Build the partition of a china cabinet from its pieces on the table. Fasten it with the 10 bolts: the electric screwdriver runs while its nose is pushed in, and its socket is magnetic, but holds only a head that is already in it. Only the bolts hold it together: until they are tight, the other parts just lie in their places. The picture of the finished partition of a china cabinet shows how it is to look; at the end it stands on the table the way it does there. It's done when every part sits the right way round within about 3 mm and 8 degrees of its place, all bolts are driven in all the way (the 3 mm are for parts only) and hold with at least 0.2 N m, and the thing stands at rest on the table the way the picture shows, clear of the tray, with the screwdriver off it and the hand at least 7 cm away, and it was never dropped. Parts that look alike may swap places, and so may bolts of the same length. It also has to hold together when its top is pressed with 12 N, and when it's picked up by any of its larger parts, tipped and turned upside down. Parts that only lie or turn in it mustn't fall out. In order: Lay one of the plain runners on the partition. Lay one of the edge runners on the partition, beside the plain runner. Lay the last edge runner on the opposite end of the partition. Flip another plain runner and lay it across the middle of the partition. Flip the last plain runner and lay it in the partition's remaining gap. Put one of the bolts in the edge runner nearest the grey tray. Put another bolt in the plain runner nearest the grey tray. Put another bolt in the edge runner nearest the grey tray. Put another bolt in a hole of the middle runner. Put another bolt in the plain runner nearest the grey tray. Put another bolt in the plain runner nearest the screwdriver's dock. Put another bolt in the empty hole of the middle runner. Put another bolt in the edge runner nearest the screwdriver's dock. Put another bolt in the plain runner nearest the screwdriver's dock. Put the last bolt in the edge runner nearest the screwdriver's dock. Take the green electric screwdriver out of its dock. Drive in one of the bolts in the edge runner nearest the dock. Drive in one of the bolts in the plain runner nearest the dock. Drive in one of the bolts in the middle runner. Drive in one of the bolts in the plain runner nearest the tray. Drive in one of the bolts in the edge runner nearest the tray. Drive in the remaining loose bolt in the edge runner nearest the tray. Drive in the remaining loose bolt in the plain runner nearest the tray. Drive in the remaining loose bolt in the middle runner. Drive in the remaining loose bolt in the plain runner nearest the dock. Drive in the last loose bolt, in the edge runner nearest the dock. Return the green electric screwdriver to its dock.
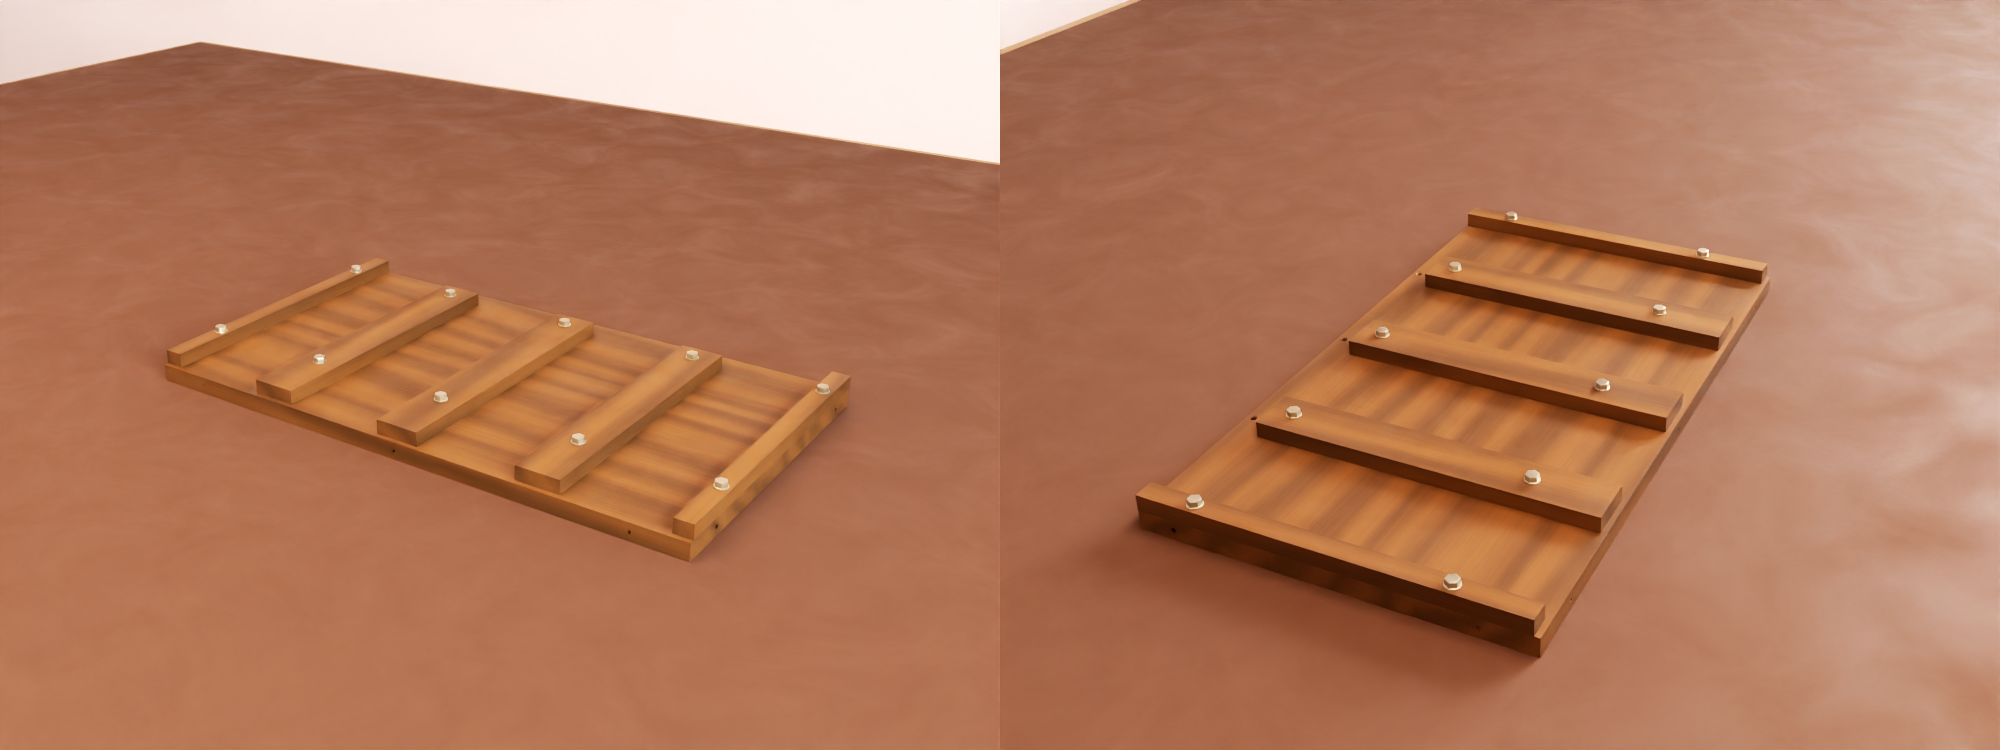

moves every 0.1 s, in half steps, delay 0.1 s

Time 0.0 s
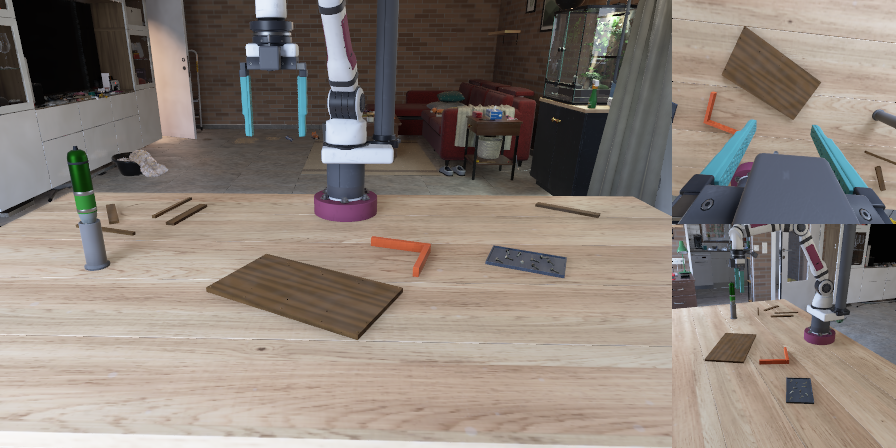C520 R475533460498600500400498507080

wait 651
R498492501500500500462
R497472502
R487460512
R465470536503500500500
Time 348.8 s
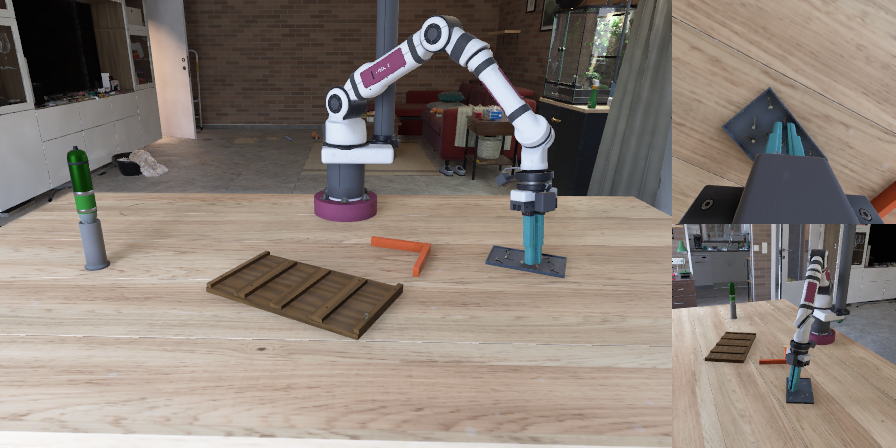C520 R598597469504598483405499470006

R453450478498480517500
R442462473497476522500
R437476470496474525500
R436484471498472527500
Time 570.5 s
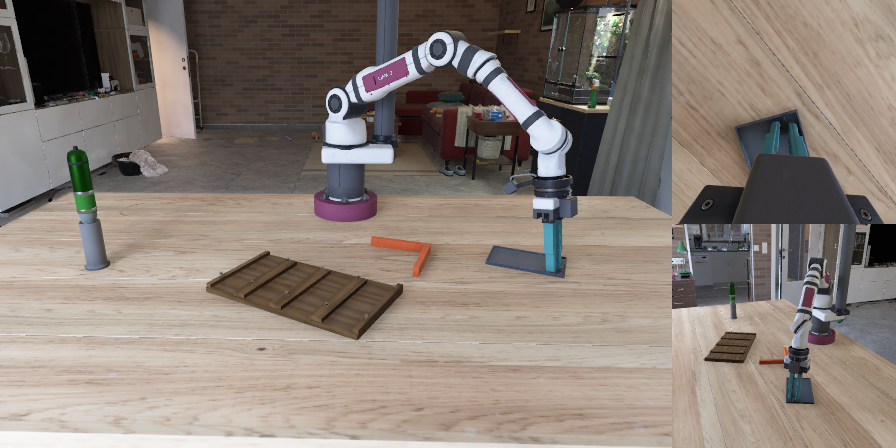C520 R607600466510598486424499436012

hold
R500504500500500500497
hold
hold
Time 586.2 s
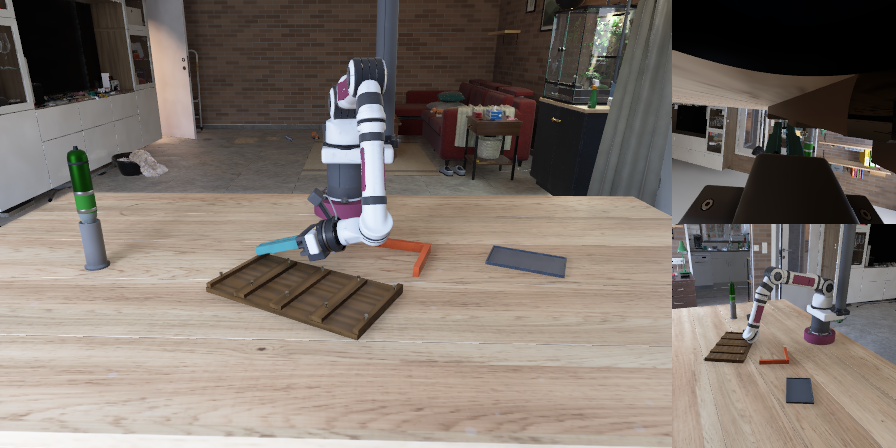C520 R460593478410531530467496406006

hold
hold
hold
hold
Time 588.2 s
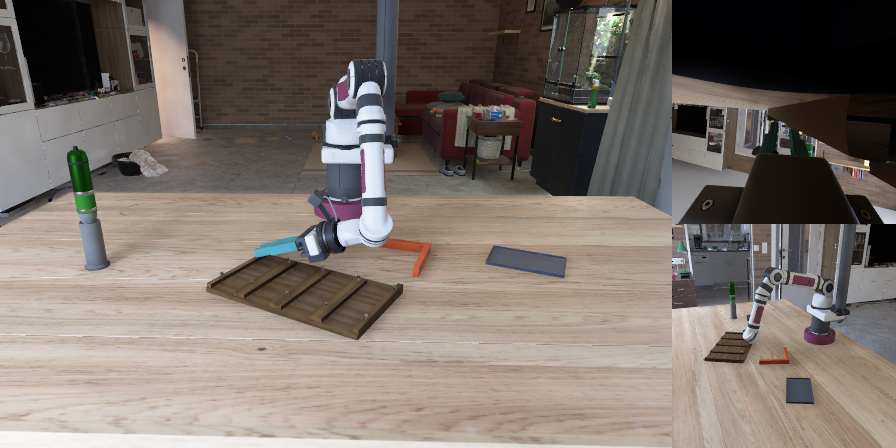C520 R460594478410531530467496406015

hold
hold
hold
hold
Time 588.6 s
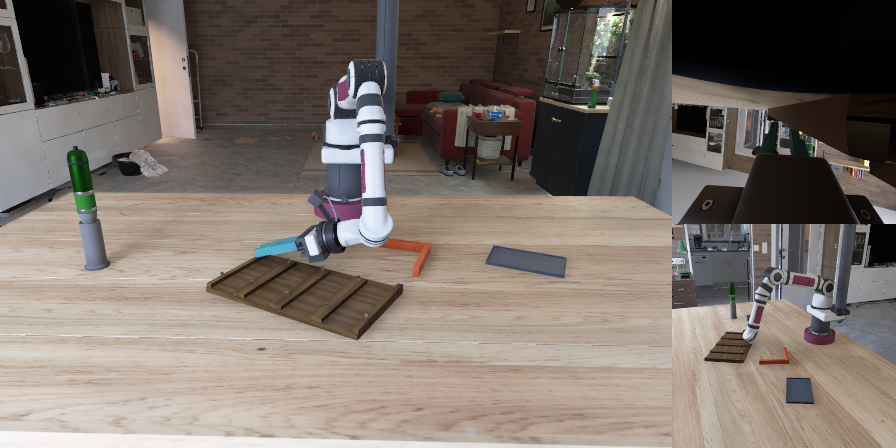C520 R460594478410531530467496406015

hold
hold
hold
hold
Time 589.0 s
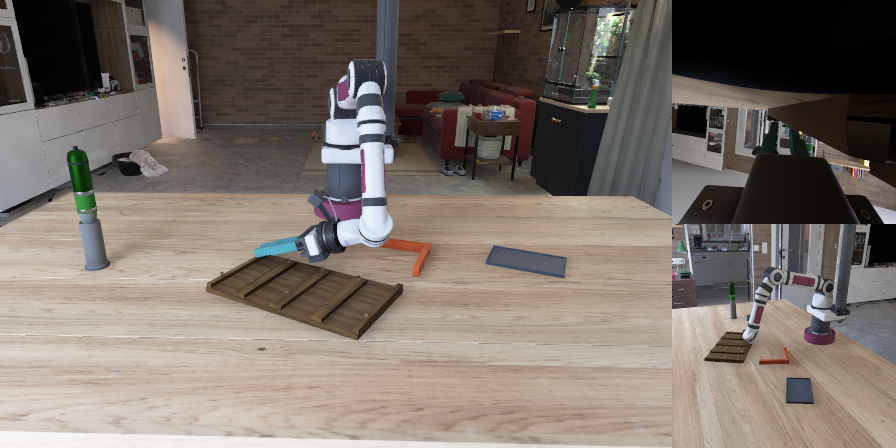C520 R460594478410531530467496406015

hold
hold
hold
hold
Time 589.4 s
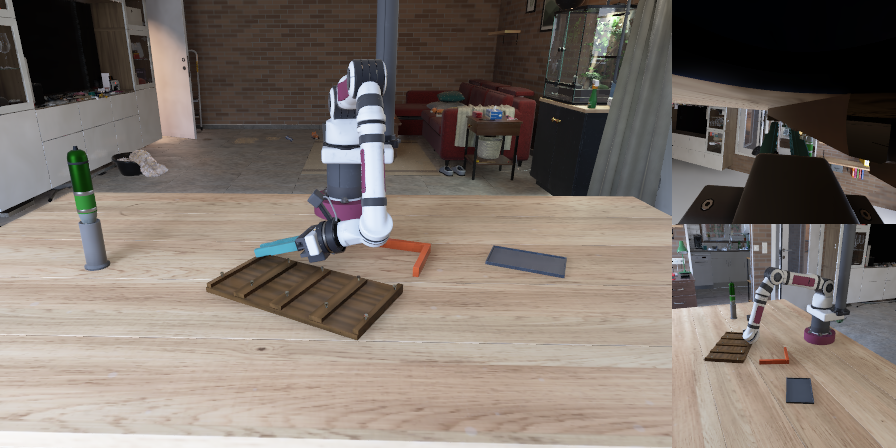C520 R460594478410531530467496406015

hold
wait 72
R500500500500500500540
R500486500499500498540
R502466499499502498540
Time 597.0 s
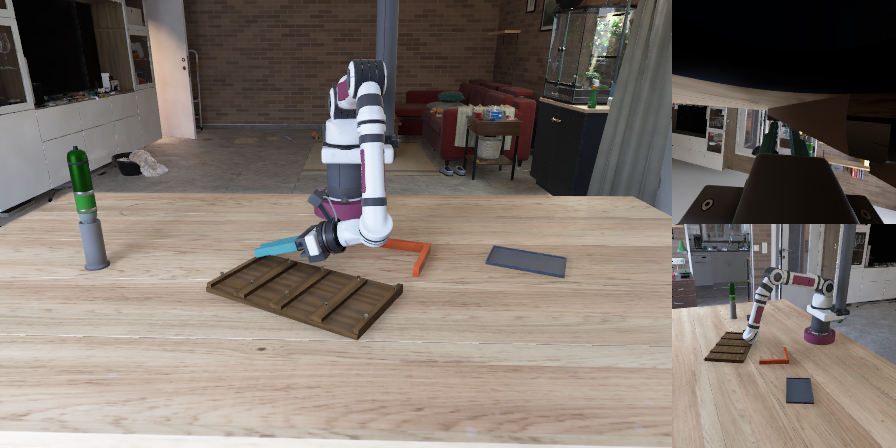C520 R460594478410531530467496406023

R494452499495508496529
R485446504487516492500
R480454503480522487500
R477468502478526487500
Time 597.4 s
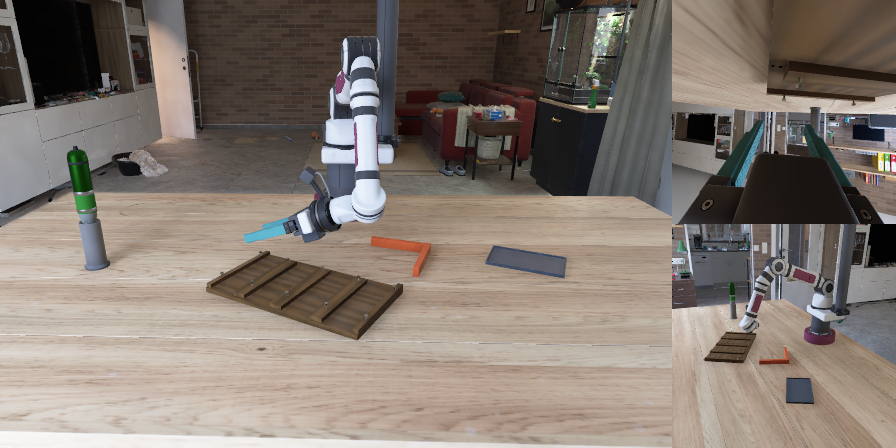C520 R459583478414538534460491409059

R475478504478526487500
R475482504478526487500
R475486504476526488500
R475488504476526488500
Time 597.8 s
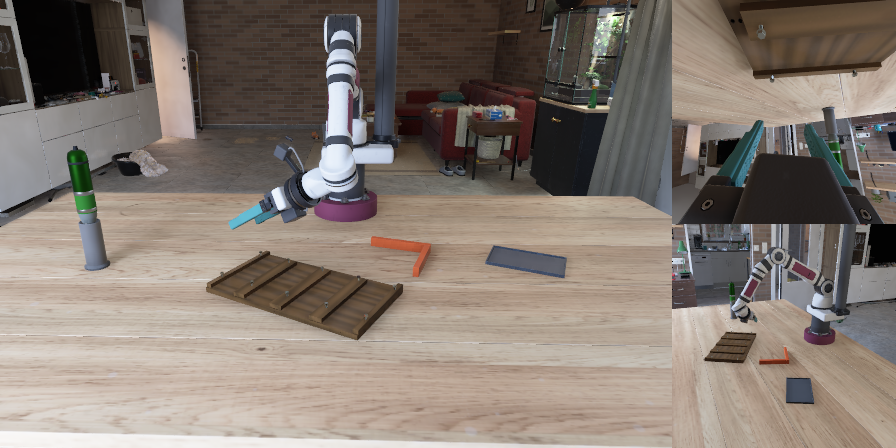C520 R454579479425551542443482419059

R474488502476524488500
R471486502476524488500
R472486503476526491500
R474486505476526491500
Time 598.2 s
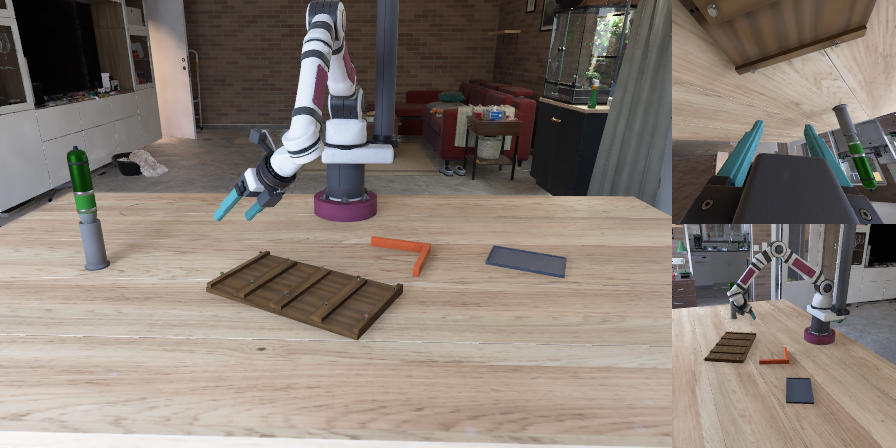C520 R447576479441567544425475438059

R474488505476524491500
R471488504476524491500
R468488504476526491500
R468488504474526492500
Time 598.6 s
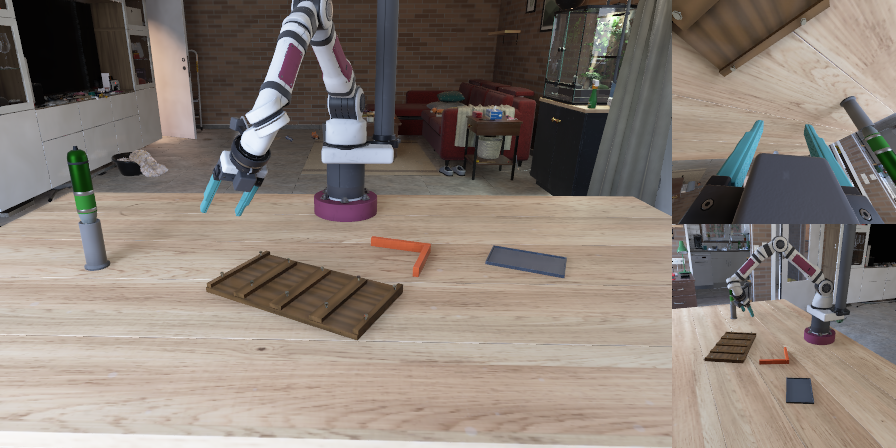C520 R442574480454579540414471459059

R468488504474526492500
R468490504475526494500
R467490502474526495500
R465490504474526495500
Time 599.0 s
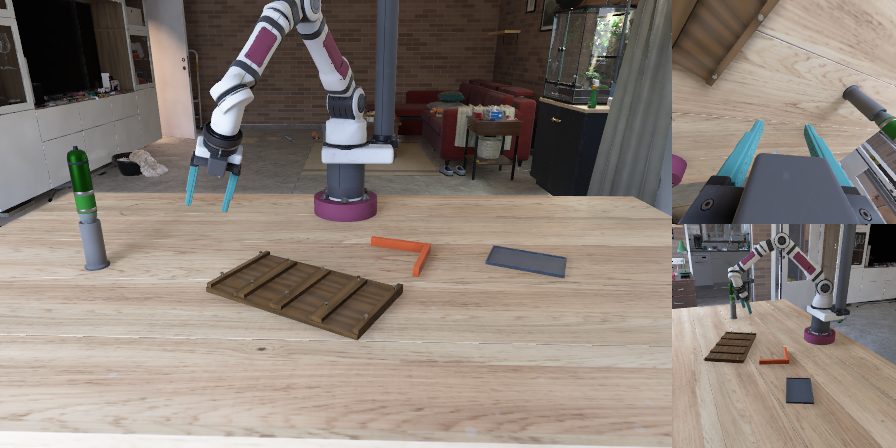C520 R435571481466589532406471483059

R464488505474526495500
R464490505475526496500
R462492506475528496500
R460492507476528498500
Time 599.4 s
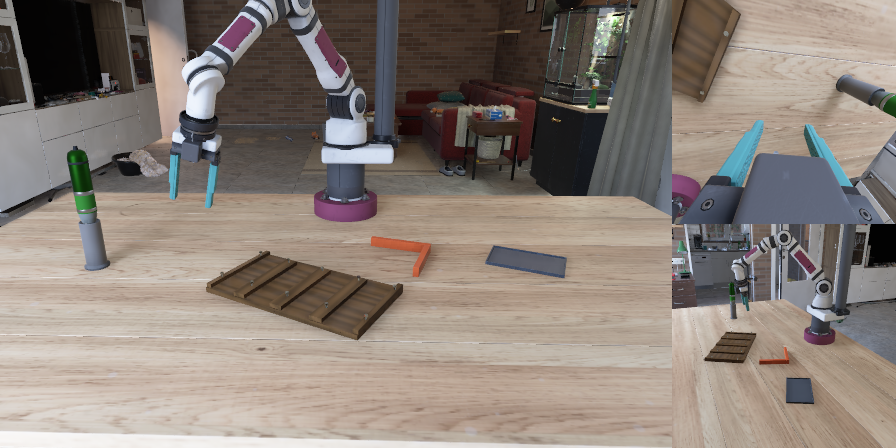C520 R427569482475595520404474508059

R459490506476526498500
R458490507476526498500
R456490508474528499500
R456492508474528499500
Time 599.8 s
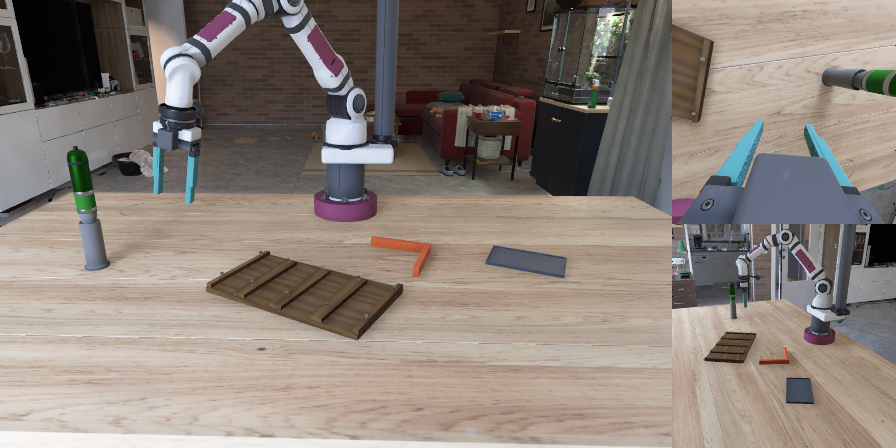C520 R418567483480598506407479532059

R453494508476528501500
R450494507477528502500
R450494507477528502500
R448494507477528502500
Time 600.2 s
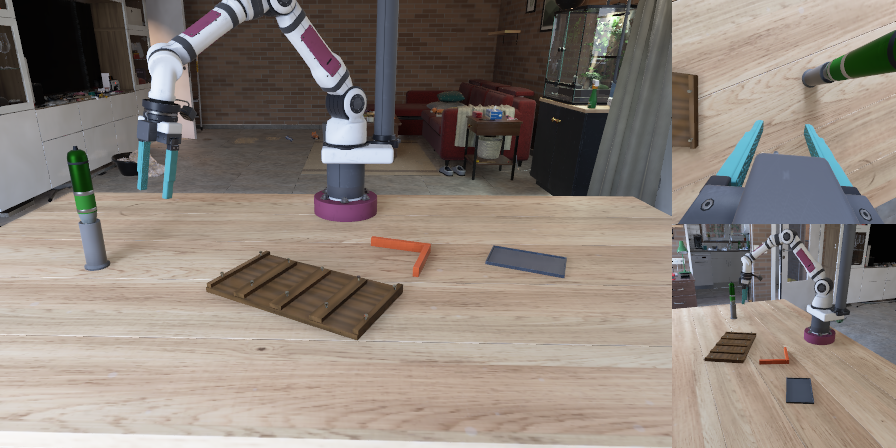C520 R408566484480598492417487554059

R449494506477526502500
R452494503480522503500
R456496501485520504500
R460498497487516502500
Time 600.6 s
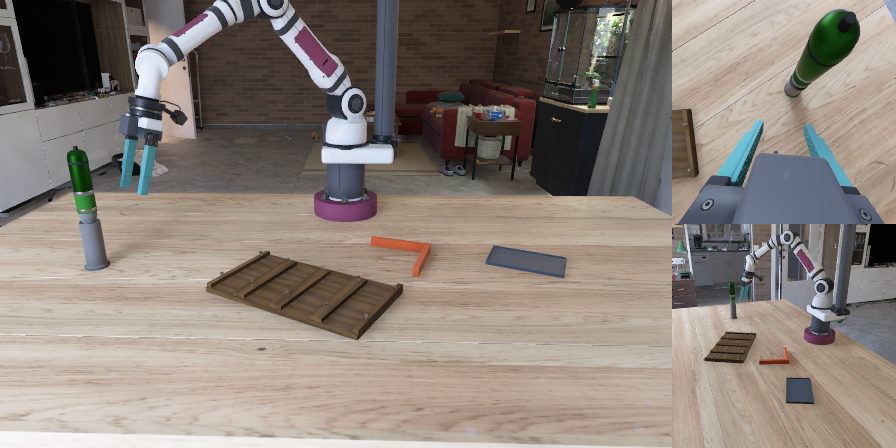C520 R397565485477595481428497570059

R465498494491510502500
R473498490494506502500
R484500489
R494500495
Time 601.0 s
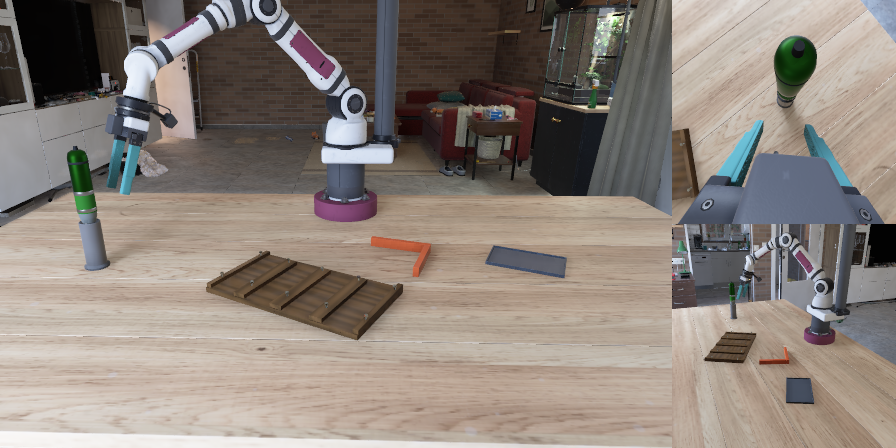C520 R391564483475594477433500575059

hold
R500500500
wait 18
R492500493
R484500485
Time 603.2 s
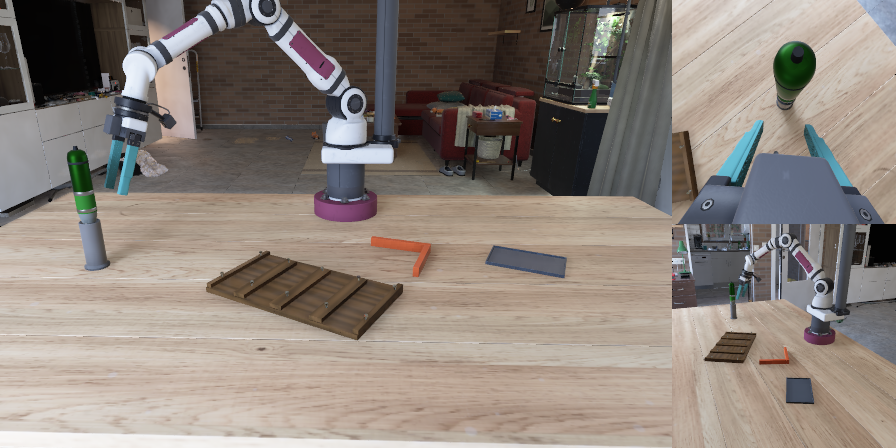C520 R390564483475594477433500575059

R475500476
R468498471
R468498471
R470500473
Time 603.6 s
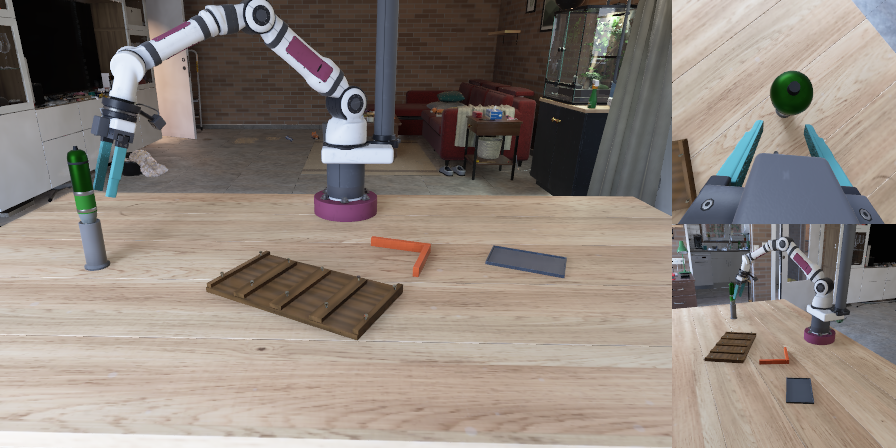C520 R386564479475594477434500575059

R474500475
R476498478
R482498483
R488500487
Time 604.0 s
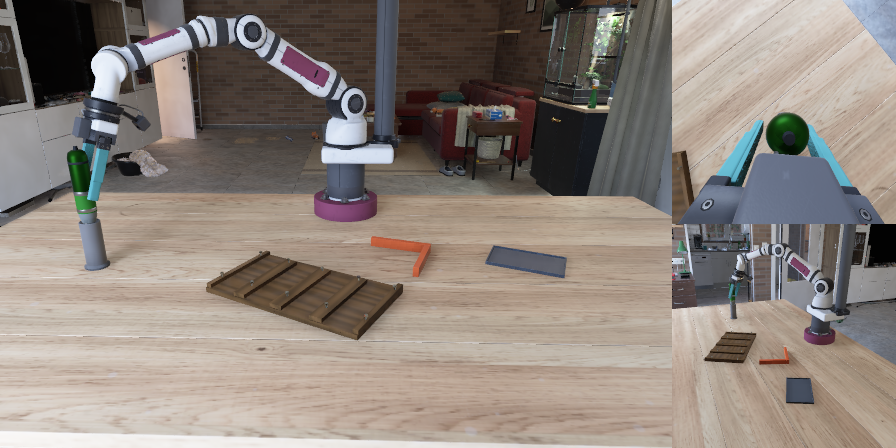C520 R379564473475594477434500575059

R491500492
hold
hold
R500498500500500500460
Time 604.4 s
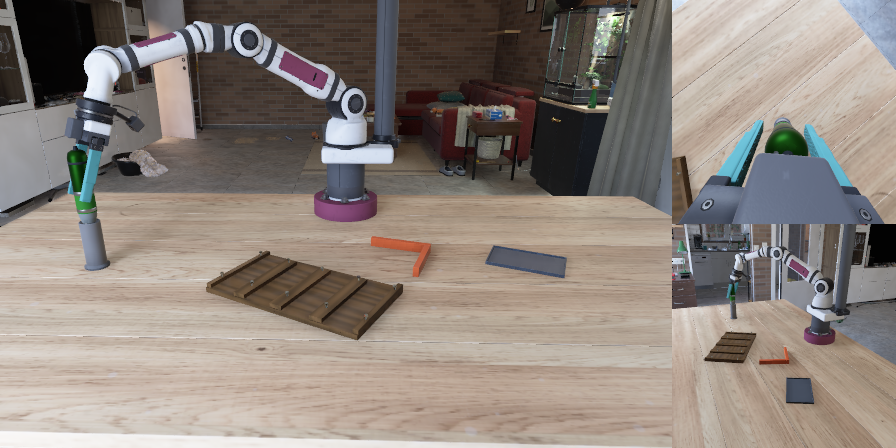C520 R377564471475594477433500575059

R500498500500500500460
R500500500500500500460
R500500500500500500460
R502500499500500500490
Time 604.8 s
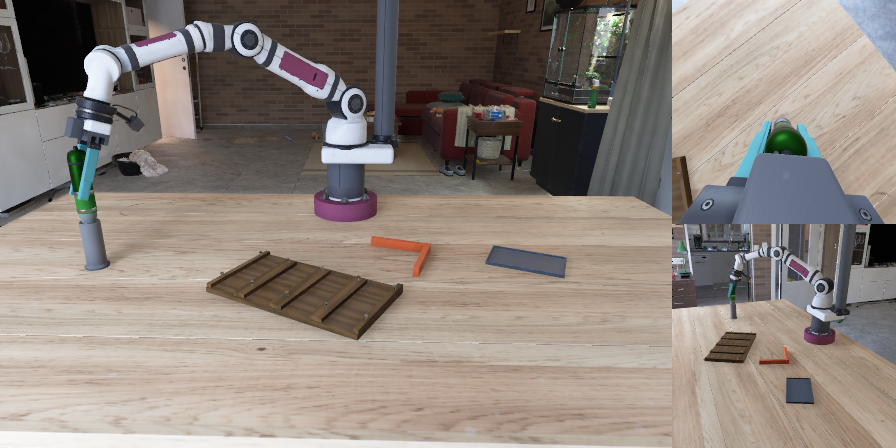C520 R377564471475594477433500575036

R502500499500500500490
R502500499500500500490
hold
hold
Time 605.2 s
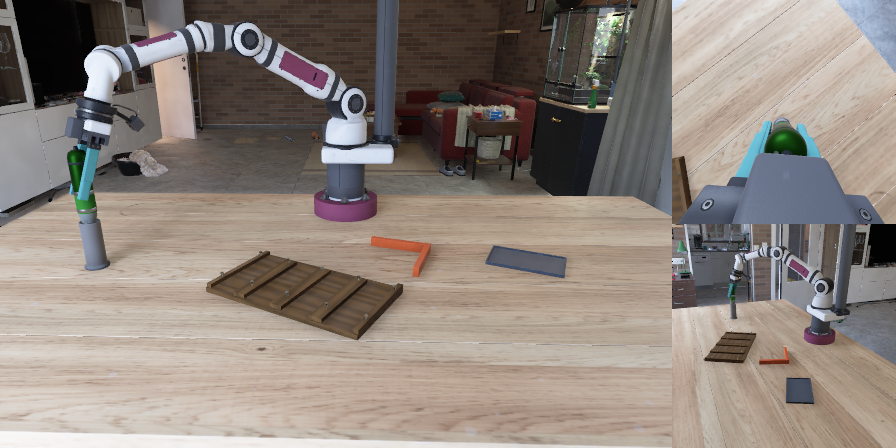C520 R377564471474594478434499575035

R500500500499500498500
hold
hold
hold
hold
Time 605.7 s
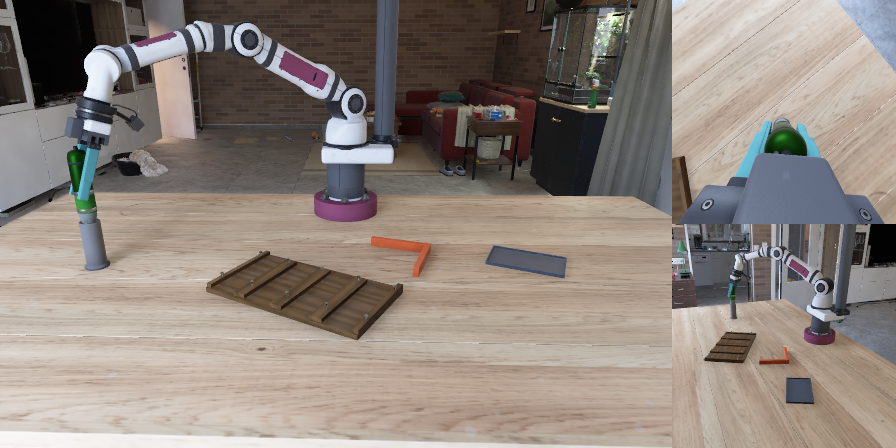C520 R377564471474594478434500575035

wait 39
R502498499
R499486498
R499468498
R500446500
R501430502
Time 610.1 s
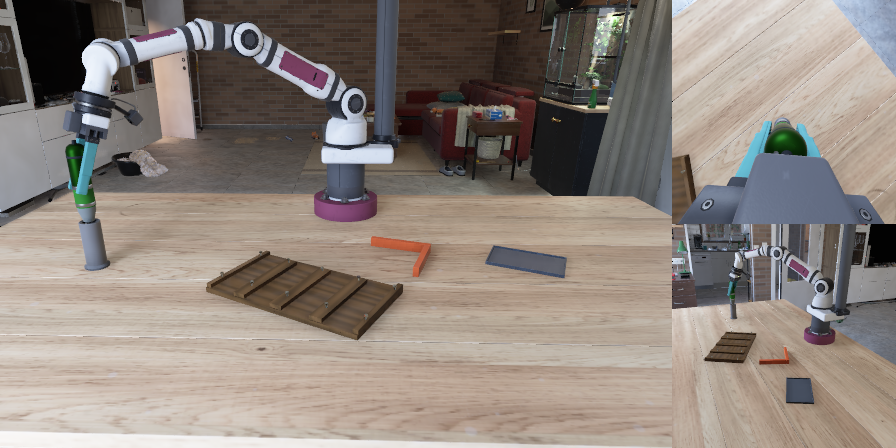C520 R377560471475594477434500575035

R501424502
R501422502
R506418501500500503500
R514416499496500505500
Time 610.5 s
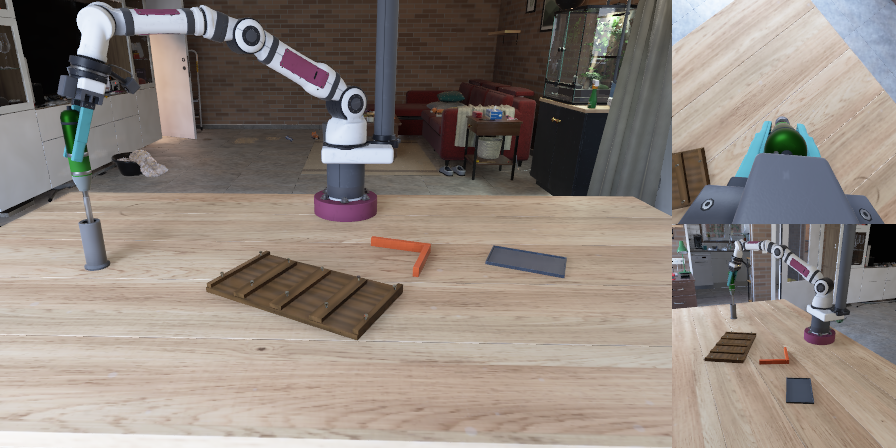C520 R378544471475594478434500575035

R534428492496504505500
R558448484496506505500
R578474474498508501500
R590494467502510496500
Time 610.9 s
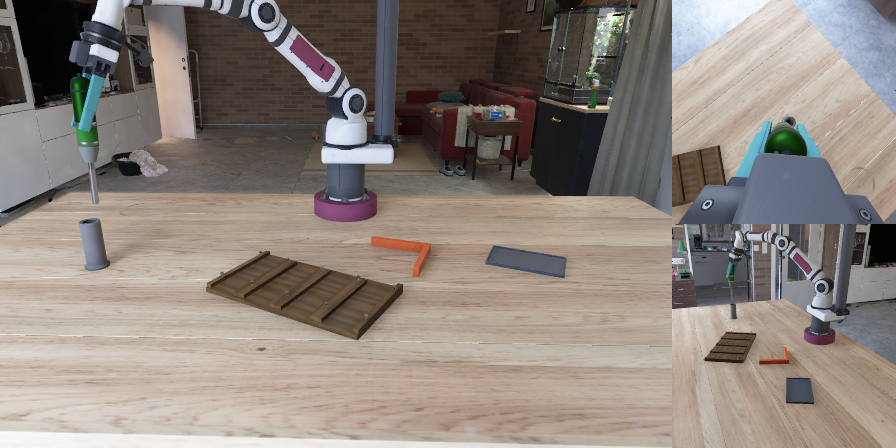C520 R387531469470592476436499577035

R595508464504510495500
R595516464504510495500
R595520464504510495500
R595524464502510496500
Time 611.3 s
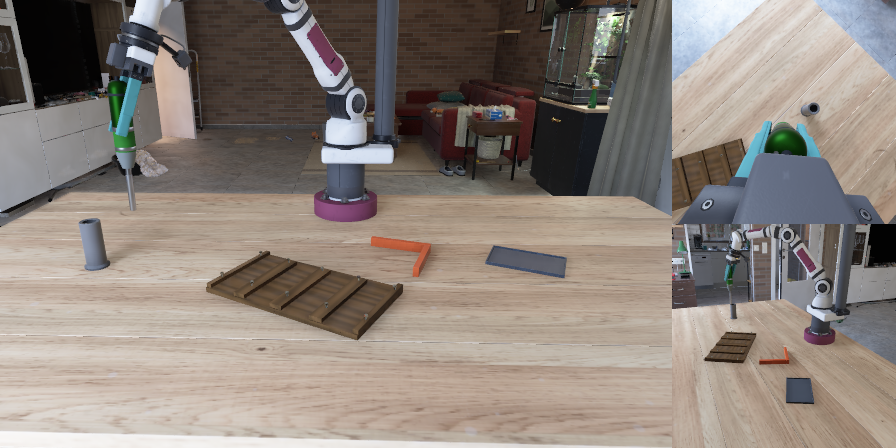C520 R407533461470593480442499582035

R595528467502510496500
R594532469502508496500
R591536472500508497500
R587538473499508498500
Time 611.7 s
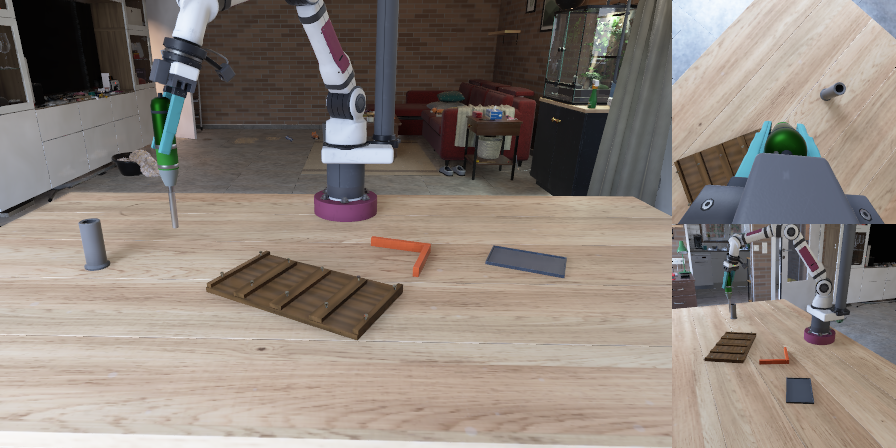C520 R427540454470594483448499586035

R573542478
R557546482500504497500
R536546491
R519546496
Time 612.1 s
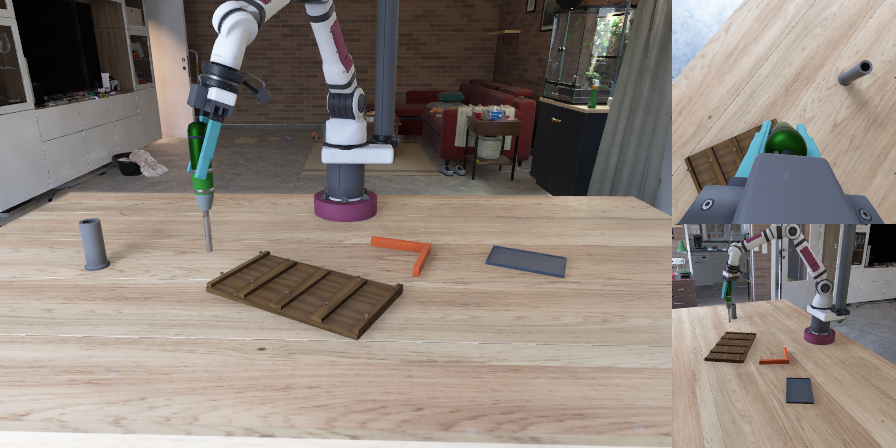C520 R442550449470594484452500588035

R509538498
R504528502500500500500
R501512502
hold
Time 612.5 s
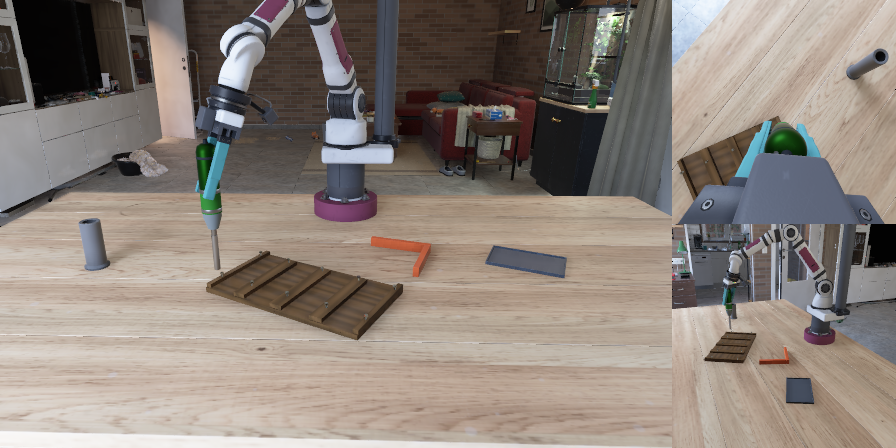C520 R444558449470594484452500588035

hold
hold
hold
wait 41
R504500502
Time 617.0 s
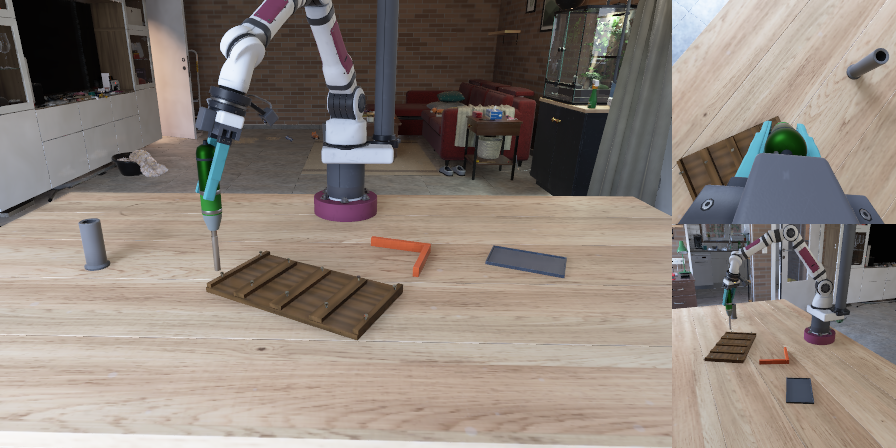C520 R444557449470594484452500588035

R509500506
R509502506
R505506504
R501508502
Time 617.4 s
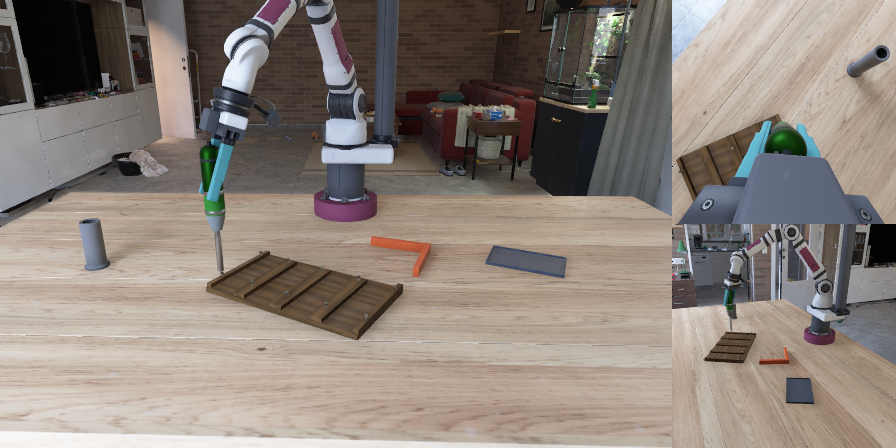C520 R445558450470594484452500588035

R501506502
R500504500
R502506499
R502508499
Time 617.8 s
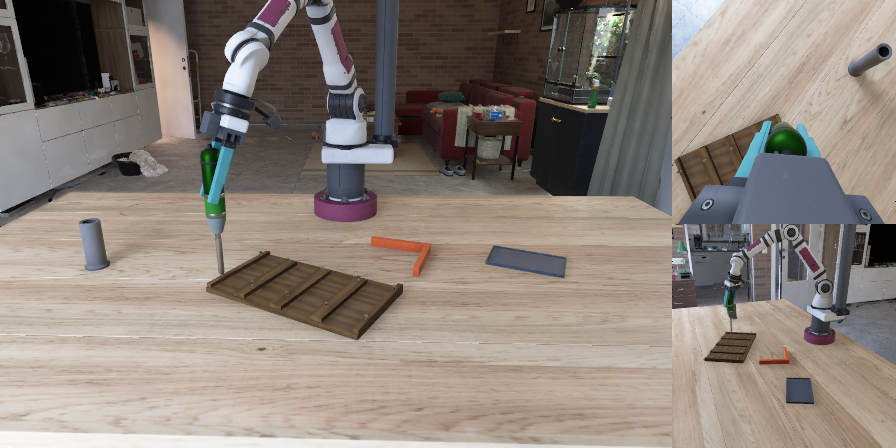C520 R445559450470594484452500588035

R501508502
R501508502
R500508500
R500508500
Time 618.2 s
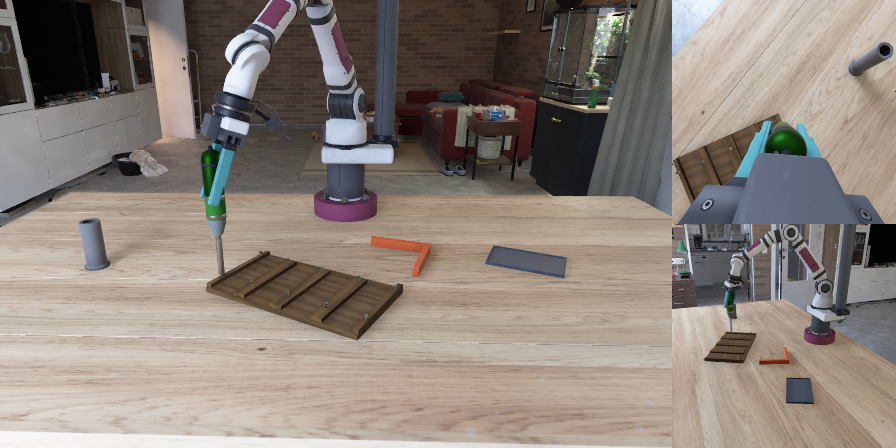C520 R445560450470594484452500588035

R500508500
hold
hold
hold
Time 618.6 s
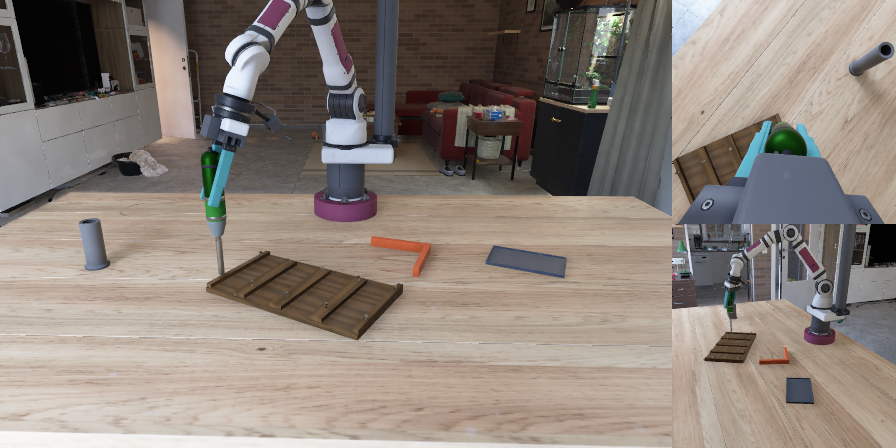C520 R445561450470594484452500588035

hold
R500506500
R500508500
hold
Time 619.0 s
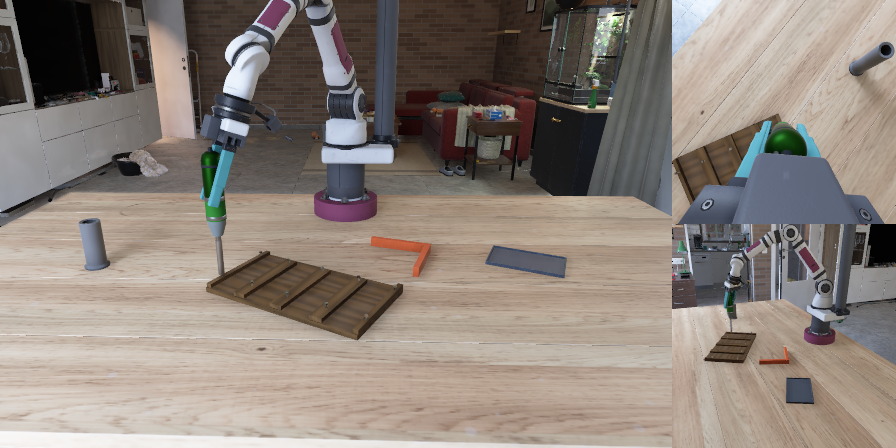C520 R445561450470594484452500588035

hold
hold
hold
hold
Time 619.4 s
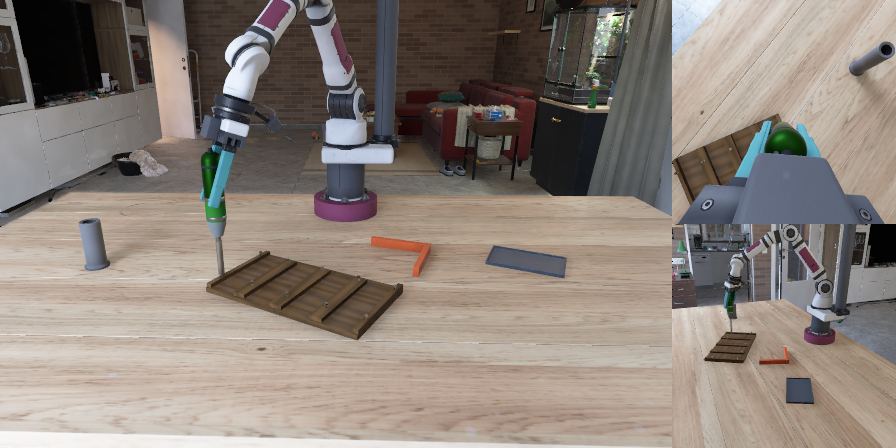C520 R445561450470594484452500588035

hold
hold
R501506502
hold
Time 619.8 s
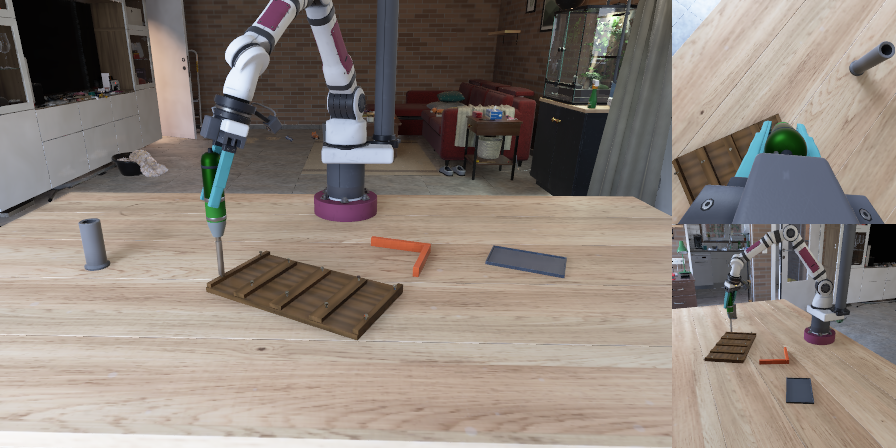C520 R445561450470594484452500588035

hold
hold
hold
R500506500
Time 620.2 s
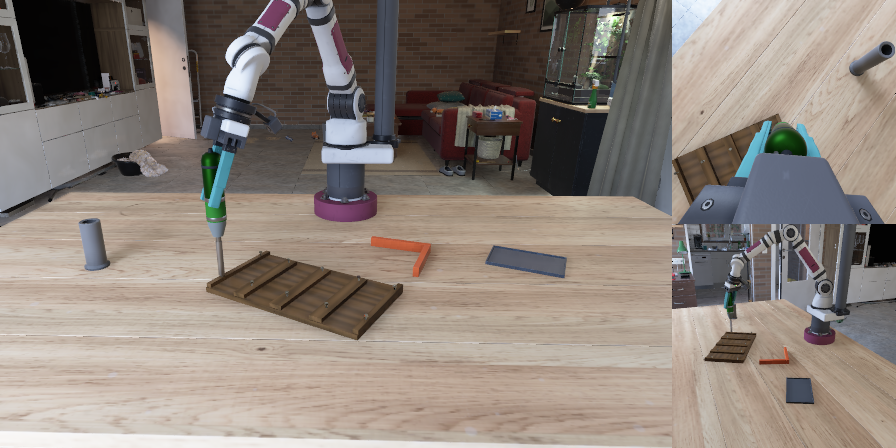C520 R445561450470594484452500588035

hold
R500508500
hold
hold
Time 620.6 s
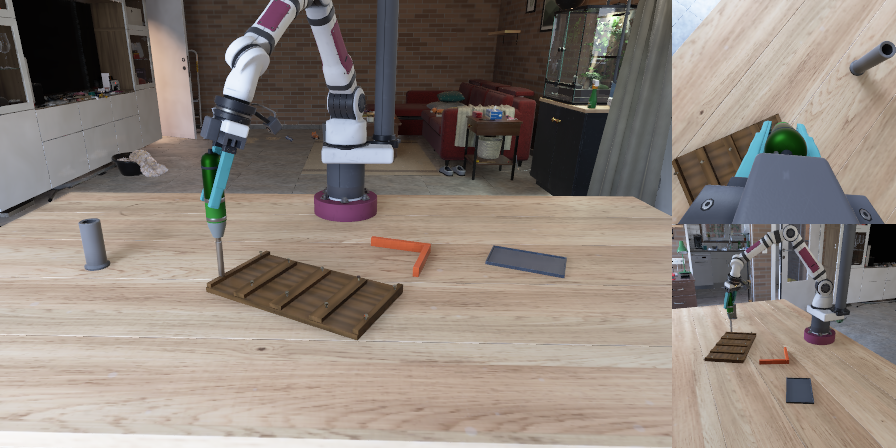C520 R445561450470594484452500588035

hold
hold
hold
hold
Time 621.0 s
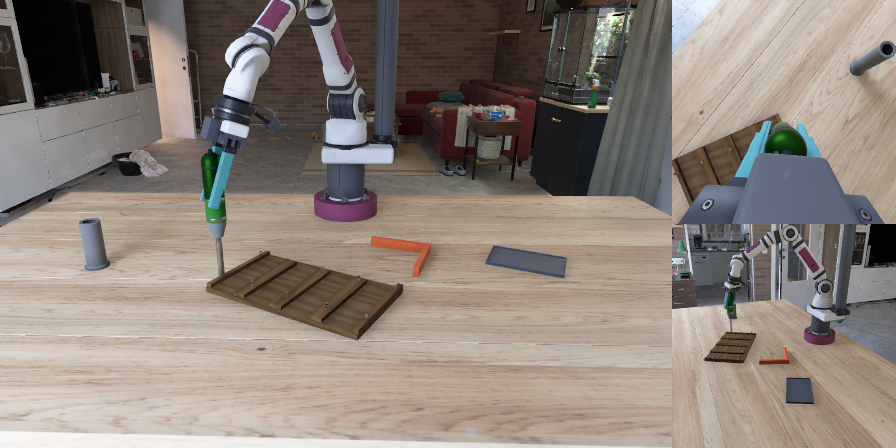C520 R445561450470594484452500588035

hold
R500506500
R500508500
hold
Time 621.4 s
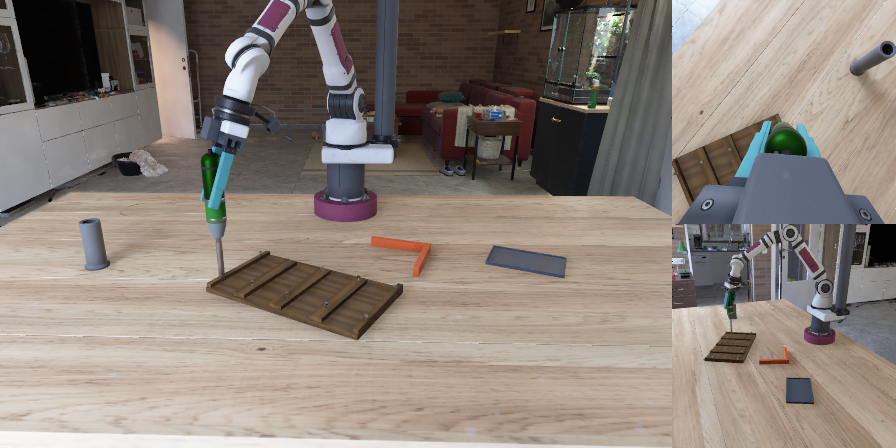C520 R445561450470594484452500588035

hold
hold
hold
hold
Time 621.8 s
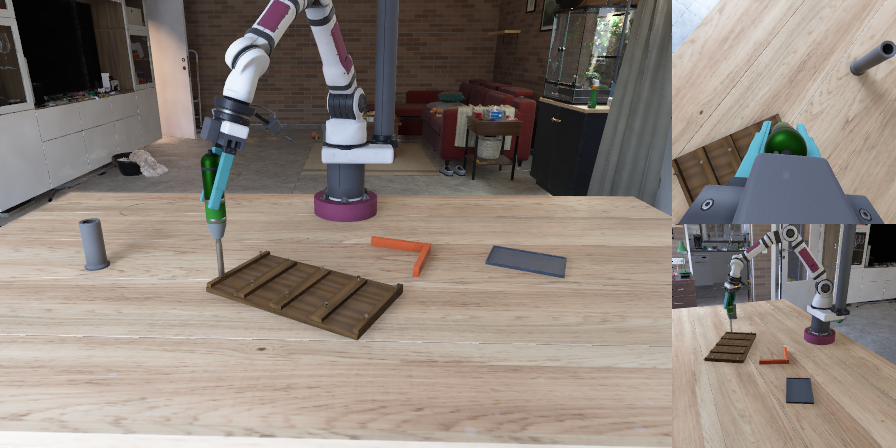C520 R445562450470594484452500588035

hold
hold
hold
R500508500
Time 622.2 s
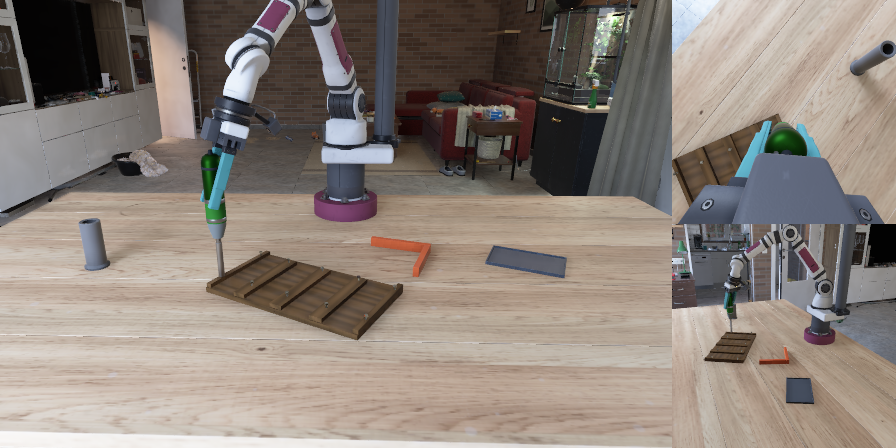C520 R445562450470594484452500588035

hold
hold
hold
hold
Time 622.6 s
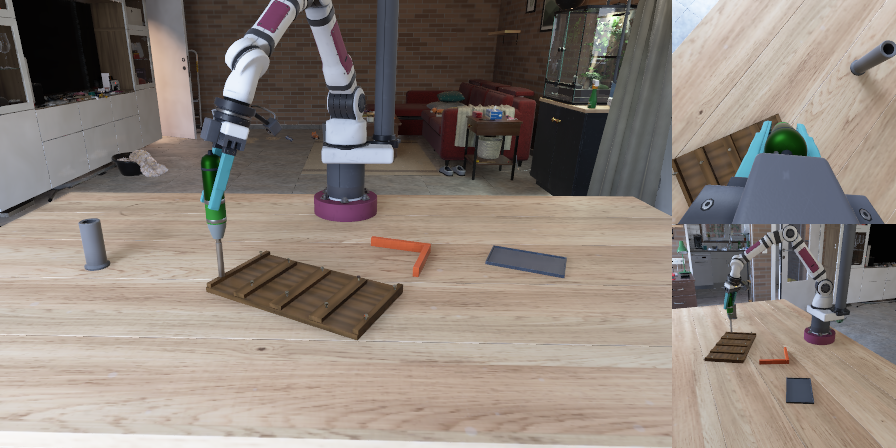C520 R445562450470594484452499588035

hold
hold
hold
hold
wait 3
